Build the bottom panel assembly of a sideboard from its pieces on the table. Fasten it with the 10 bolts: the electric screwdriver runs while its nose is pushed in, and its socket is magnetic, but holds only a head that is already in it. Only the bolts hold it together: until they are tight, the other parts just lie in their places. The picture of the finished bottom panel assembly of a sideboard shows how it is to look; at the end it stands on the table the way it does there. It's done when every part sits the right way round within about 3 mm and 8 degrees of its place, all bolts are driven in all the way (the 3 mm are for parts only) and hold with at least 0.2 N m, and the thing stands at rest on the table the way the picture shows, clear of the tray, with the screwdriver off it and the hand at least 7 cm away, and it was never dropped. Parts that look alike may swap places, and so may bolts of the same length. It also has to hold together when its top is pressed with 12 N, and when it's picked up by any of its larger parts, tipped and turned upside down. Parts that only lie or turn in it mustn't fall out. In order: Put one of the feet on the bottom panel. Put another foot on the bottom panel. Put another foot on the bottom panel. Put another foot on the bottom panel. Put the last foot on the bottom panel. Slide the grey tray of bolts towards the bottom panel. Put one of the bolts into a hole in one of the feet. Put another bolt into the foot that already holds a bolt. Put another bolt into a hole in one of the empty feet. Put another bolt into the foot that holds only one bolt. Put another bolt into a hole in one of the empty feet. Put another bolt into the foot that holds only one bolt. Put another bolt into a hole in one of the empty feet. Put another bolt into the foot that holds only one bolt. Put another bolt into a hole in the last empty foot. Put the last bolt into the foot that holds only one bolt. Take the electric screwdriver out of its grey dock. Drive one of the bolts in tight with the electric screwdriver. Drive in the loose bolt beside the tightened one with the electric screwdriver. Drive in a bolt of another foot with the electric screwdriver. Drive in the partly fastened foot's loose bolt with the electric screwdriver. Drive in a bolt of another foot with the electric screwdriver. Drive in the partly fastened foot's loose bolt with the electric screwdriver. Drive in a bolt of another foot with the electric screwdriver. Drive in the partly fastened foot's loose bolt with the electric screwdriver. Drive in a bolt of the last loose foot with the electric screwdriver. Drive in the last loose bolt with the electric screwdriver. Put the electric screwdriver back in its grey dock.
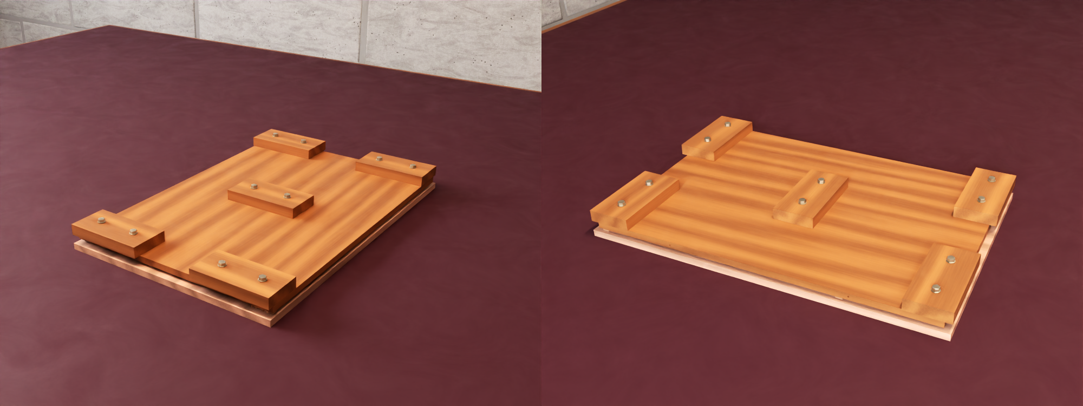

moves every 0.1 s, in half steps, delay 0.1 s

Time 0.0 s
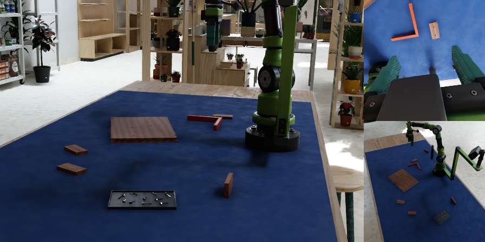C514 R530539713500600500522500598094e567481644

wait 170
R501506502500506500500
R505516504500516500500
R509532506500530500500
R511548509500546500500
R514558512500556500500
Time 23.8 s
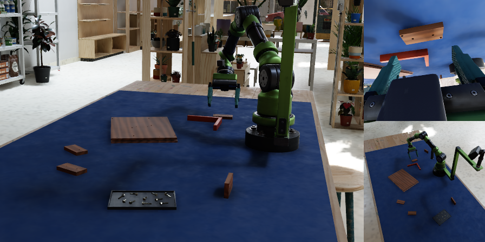C514 R543599719490574434599500485094e559517693

R502524499475500503500
R500530497482500503500
R502532499
R500526500498502501460
R500512500500502500460
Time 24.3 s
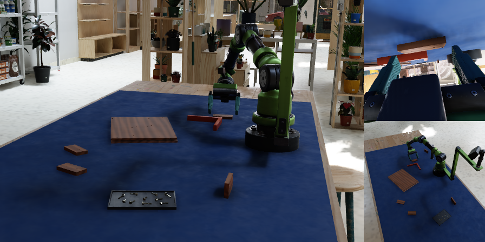C514 R543607719488561422599500485094e559529699

R500504500500500500460
R500500500500500500460
R500500500500500500460
R500500500502500499490
R500500500500500500490
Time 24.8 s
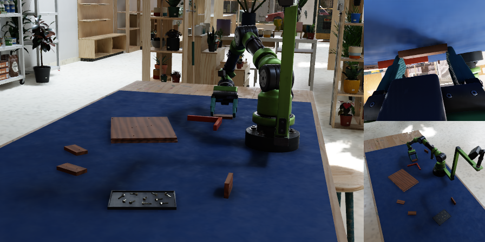C514 R543608719488561422599500485075e559529699

R500500500500500500490
hold
hold
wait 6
Re492500499
hold
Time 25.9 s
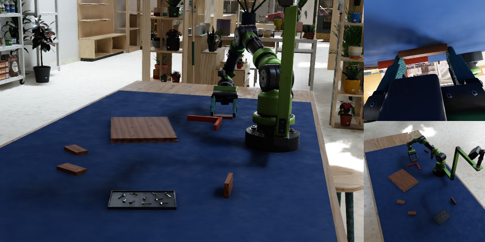C514 R543607719488562422599500485075e559529699

hold
R500500500
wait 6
R500498500
R500484500
R498466501503500500500e483478487
R483454504513504498500e461454469
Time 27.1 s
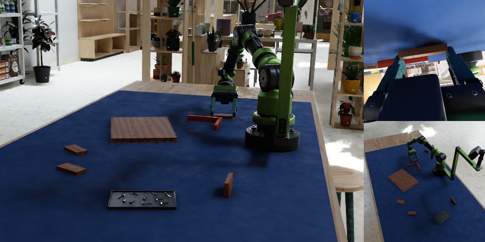C514 R543605719488562422599500485075e557527698

R466450507527510493500
R449464512539516489500
R440480516550520487500
R437490515553520484500
R438494517552520483500
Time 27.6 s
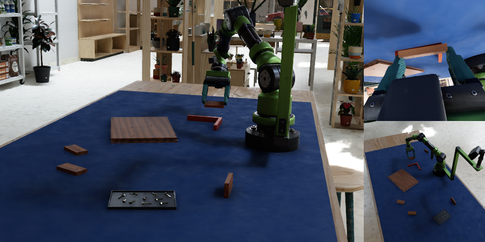C514 R531596721486585450596500472075e545508680

R440498519552520480500
R441500520551520478500
R442502519550520477500
R443506516547520473500
R443508516548520471500
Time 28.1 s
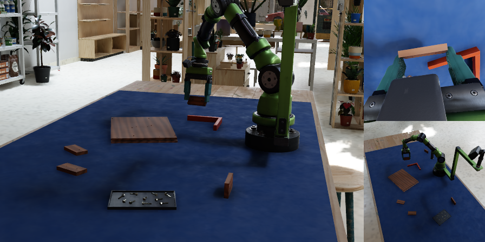C514 R514596726499600498589500454075e531501660

R443512516547520469500
R444514515547520469500
R446516514544520469500
R449520512540520469500
R456526507533516471500
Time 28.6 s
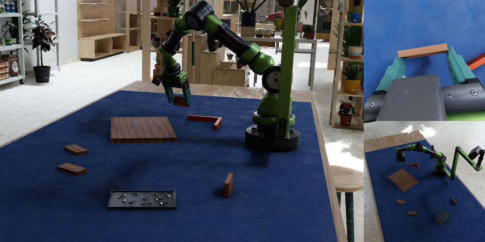C514 R500599729527590534579499439075e512514645

R473532504520510483500
R494536502
R503530500500500500500
R502520499
hold
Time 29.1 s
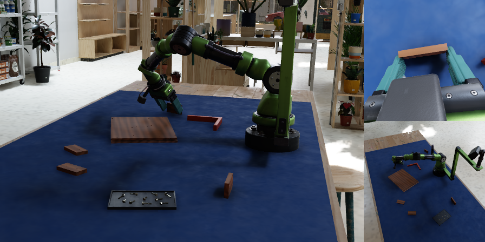C514 R494608730542579545574500432075e502531640

R500502500
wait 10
R500502500500500500519
hold
hold
hold
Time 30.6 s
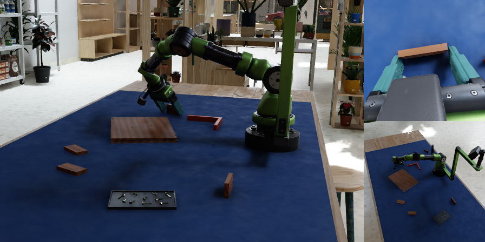C514 R494608730542579545574500432090e502532640

hold
hold
R500492500
R500474500
R500458500493500505500
R501456502481500518500
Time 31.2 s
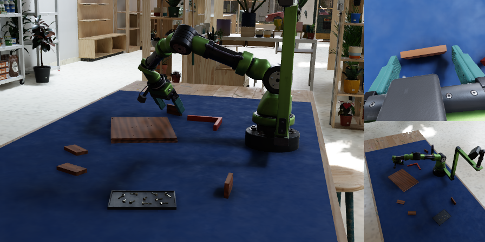C514 R494603730540580544574500432094e504528641

R504466502468500530500
R504484502459500539500
R501498502456500541500
R500504503455500544500
R501504502455500544500
